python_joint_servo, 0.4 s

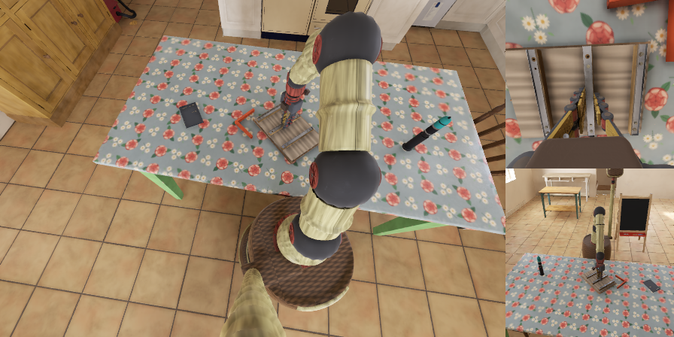R joints 19 21 35 88 2 37 -128, 569 -183 802, 0 2 -100, 96 29 1, 16. Torso joints 155. Base. Camera 34 170 1623, 38 -13 -92, -31 -95 0
arm.servo_j([0.338, 0.362, 0.604, 1.532, 0.039, 0.652, -2.235])
arm.gripper.move(0.016)
torso.move(0.155)
base.move(0.000, 0.000, 0.000)

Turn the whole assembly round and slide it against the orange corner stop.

arm.servo_j([0.338, 0.360, 0.604, 1.533, 0.036, 0.651, -2.232])
arm.gripper.move(0.001)
